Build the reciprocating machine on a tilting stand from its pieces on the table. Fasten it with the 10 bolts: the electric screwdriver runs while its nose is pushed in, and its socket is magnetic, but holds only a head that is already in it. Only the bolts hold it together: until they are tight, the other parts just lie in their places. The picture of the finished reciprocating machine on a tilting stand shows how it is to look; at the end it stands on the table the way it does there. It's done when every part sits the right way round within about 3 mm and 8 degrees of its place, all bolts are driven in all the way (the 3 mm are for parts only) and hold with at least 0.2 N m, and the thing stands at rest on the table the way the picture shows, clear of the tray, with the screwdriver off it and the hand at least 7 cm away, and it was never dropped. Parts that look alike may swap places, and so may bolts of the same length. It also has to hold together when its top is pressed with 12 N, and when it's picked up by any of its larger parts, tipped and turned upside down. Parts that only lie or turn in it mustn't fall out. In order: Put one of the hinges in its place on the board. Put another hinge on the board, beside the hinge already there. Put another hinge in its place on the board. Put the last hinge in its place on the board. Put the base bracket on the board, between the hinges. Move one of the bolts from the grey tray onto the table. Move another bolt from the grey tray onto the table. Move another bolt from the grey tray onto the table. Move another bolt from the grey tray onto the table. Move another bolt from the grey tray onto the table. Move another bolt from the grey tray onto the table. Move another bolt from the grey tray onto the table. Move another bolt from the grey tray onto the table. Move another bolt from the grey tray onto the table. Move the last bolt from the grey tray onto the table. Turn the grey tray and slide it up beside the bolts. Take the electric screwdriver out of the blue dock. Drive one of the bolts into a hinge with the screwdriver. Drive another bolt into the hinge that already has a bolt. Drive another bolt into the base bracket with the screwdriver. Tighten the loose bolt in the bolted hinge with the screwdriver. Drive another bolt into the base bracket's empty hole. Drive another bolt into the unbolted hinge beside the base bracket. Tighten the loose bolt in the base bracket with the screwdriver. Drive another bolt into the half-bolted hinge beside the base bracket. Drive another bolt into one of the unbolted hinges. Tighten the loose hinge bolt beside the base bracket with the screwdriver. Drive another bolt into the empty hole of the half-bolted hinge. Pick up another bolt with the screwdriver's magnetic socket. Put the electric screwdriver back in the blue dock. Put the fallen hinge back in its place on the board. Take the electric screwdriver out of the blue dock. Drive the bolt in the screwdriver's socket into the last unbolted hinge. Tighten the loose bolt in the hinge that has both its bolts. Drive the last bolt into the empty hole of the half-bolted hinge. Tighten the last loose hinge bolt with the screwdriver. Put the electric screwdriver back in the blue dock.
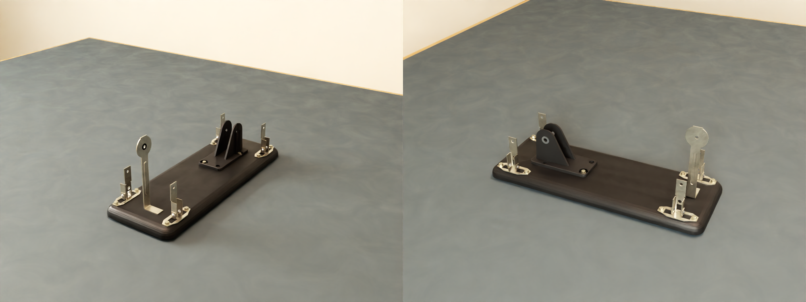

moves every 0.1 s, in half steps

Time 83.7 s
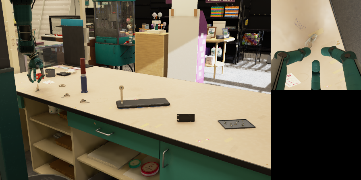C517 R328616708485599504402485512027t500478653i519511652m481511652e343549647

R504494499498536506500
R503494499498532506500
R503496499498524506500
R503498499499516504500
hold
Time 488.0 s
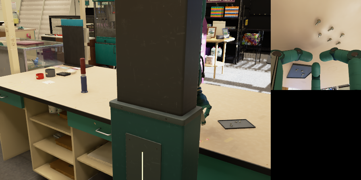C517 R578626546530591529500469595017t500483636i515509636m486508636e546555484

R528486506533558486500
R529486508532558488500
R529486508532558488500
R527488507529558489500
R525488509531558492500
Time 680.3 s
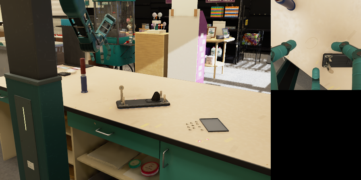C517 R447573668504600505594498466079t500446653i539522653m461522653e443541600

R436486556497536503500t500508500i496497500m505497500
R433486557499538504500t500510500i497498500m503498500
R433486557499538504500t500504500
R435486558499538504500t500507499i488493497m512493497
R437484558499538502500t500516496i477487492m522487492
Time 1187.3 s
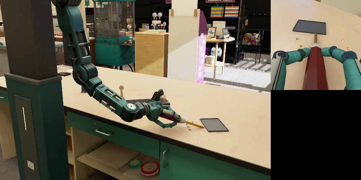C517 R546621541590542509491540409024t500479651i518511651m484509651e444568546

R504500501i481477485m519478483
R504500501i481477485m519478483
R504498501i481477486m519478484
Ri481477486m519478484
Ri481477486m519478484
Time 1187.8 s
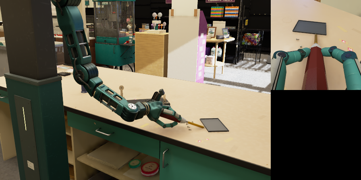C517 R547621542590542509491540409024t500479651i518511651m484509651e445568546

R498500499i481477486m519478484
R494500498502500501500i481477486m519478484
R492500499513506500500i481477486m519478484
R494498500525510502500i481477486m519478484
R497498501520508503500i481477485m519478484
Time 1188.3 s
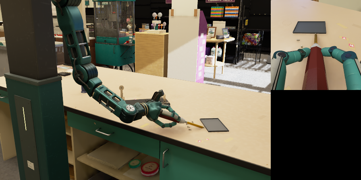C517 R546622541590542510487548413024t500479651i518511651m484509651e444568546

R504498501i481477485m519478483
R508500503i481477485m519478484
R508500501i481477485m519478484
R504498499i481477486m519478484
Ri481477486m519478484
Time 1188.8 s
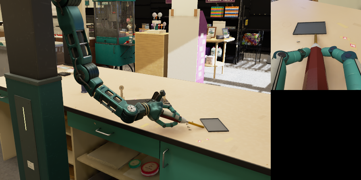C517 R547621542590542510486551415024t500479651i518511651m484509651e445568546

R498498499i481477486m519478484
R496496499i481477485m519478484
R490494499496498499500i481477485m519478484
R485492499492496499500i481477485m519478484
R484494498490496499500t499525486i481477485m519478484
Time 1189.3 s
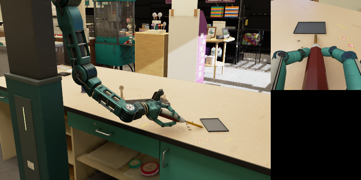C517 R545620541590542510487548413024t500479651i518511651m484509651e443568546

R484496498488496498500t499525486i481477485m519478484
R485498499487496500500t499525486i481477485m519478484
R490498499489496500500t499525486i481477485m519478484
R496498499494496500500i481477485m519478484
R498498499i481477485m519478484
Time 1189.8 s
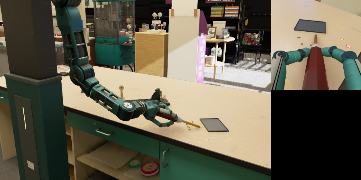C517 R543620541590542510491540409024t500479651i518511651m484509651e440569548

Ri481477485m519478484
Ri481477485m519478484
Ri481477485m519478484
Ri481477485m519478484
Ri481477485m519478484
Ri481477485m519478484
Ri481477485m519478484
Ri481477485m519478484
Ri481477485m519478484
Ri481477485m519478484
Ri481477485m519478484
Ri481477485m519478484
Ri481477485m519478484
Ri481477485m519478484
Ri481477485m519478484
Ri481477485m519478484
Ri481477485m519478484
Ri481477485m519478484
Ri481477485m519478484
Ri481477485m519478484
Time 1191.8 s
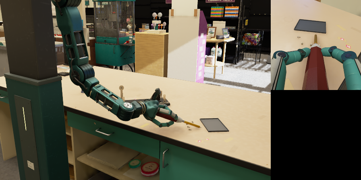C517 R543620541590542510491540409024t500479651i518511651m484509651e440569548

Ri481477485m519478484
Ri481477485m519478484
Ri481477485m519478484
Ri481477485m519478484
Ri481477485m519478484
Ri481477485m519478484
Ri481477485m519478484
Ri481477485m519478484
Ri481477485m519478484
Ri481477485m519478484
Ri481477485m519478484
Ri481477485m519478484
Ri481477485m519478484
R502488505494498498500i481477485m519478484
R505478510491494495500i481477485m519478484
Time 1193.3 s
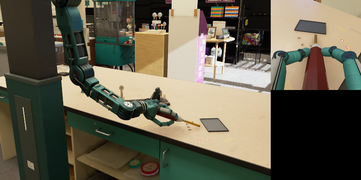C517 R543619542590542510492538408024t500479651i518511651m484509651e440569548

R512478519484488492500i481477485m519478484
R518484528476484489500i481477485m519478484
R523486531471480487500i481477485m519478484
R523488531471478487500i481477485m519478484
R521488531471478487500i481477485m519478484
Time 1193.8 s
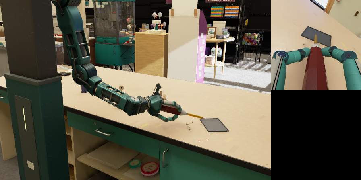C517 R548615549592535516511516402024t500479651i518511651m484509651e443568548

R520488533471480487500i481477485m519478484
R522486533471480487500i481477485m519478484
R522488533471478487500i481477485m519478484
R520488533471478487500i481477485m519478484
R520488533471478487500i481477485m519478484
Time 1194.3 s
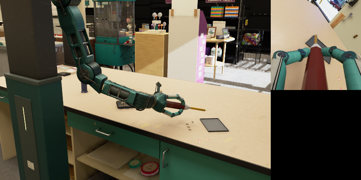C517 R554612559592529525530486406024t500479651i518511651m484509651e448567547

R517488536473478486500i481477485m519478484
R514486539474478484500i481477485m519478484
R511488542474476484500i481477485m519478484
R511488540476476485500i481477485m519478484
R511488540476476485500i481477485m519478484
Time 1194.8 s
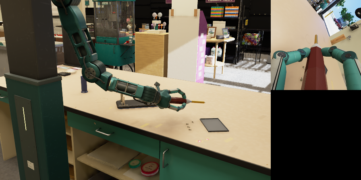C517 R558609570589524538545459421024t500478651i518511651m484509651e453566548

R509488541476476485500i481477485m519478484
R509486541476474485500i481477485m518478484
R511486542476474485500i482477485m518478484
R511488540476476483500i482477485m518478484
R511488542476476483500t499525486i482477485m518478484
